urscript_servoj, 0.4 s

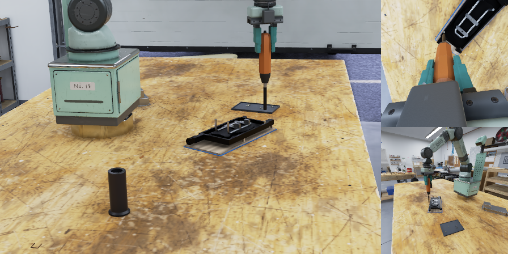R joints -10 34 -6 95 4 50 73, 511 22 263, 1 0 -100, -94 -34 -1, 32. Camera 637 -1728 570, -19 94 -30, 98 19 -2
servoj([-0.1695, 0.5980, -0.0971, 1.6557, 0.0734, 0.8814, 1.2690])
rq_move(167)

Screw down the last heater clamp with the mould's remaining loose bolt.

servoj([-0.1824, 0.6389, -0.1185, 1.6573, 0.0997, 0.8505, 1.3499])
rq_move(255)
